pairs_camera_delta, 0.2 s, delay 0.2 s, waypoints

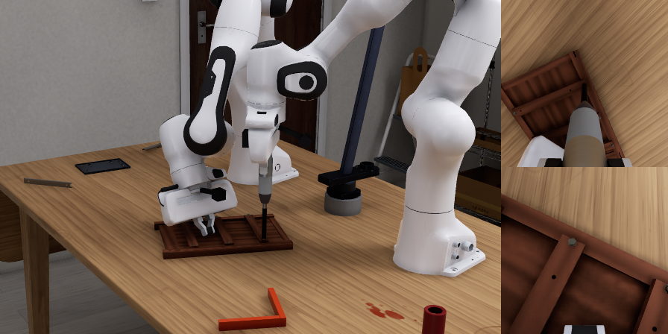R -104 152 1928, 32 94 -12, -77 18 -61, 0. L 35 -3 1843, 0 95 31, -19 30 -93, 32. Camera 774, 2 -95 -31

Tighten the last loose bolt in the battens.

R: position x=+0 y=+0 z=+0 rotation rx=+0.2 ry=+0.0 rz=-0.3 | L: rotation rx=-0.1 ry=+0.6 rz=+0.2 grip=-32
